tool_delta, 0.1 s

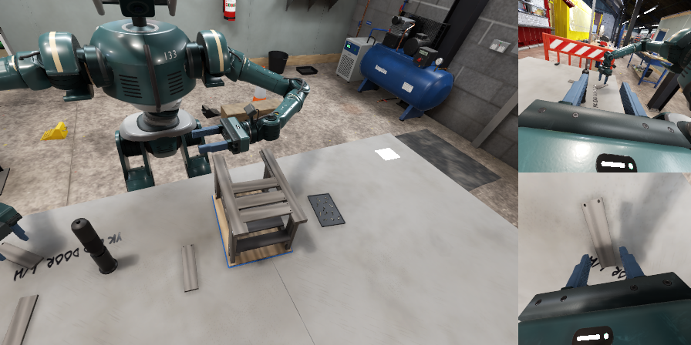R -610 676 347, 0 100 0, 30 0 95, 52. L -116 403 528, -91 1 -42, -42 0 91, 58. Base. Camera 735, 7 69 72, 99 -10 0

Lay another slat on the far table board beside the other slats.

R500499523500500499500 L500500500500500500500 B500500500
